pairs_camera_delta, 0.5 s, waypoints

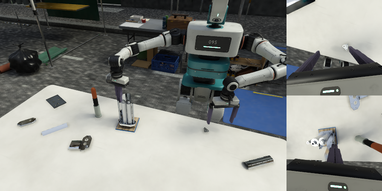R -144 27 1197, 2 82 58, -88 -26 40, 0. L 453 151 1154, 2 81 58, -100 5 -3, 126. Base. Camera 887, -2 -82 -58

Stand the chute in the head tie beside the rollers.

R: position x=+0 y=+5 z=+4 grip=-1 | L: position x=-1 y=+0 z=+0 | base forward=-1 left=+0 turn_left=+0.0
